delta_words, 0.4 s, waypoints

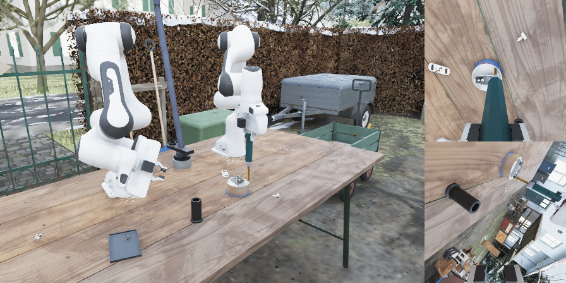R -178 422 975, 86 44 26, 23 -79 57, 17. L 155 364 1228, -1 100 -1, 41 -1 -91, 28. Camera 1387, 0 30 95, 100 0 0

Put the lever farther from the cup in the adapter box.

R left 90 down 3 near 46 tipaway 20 cw 14 tipleft 12 L left 1 down 2 near 1 tipaway 0 close 28
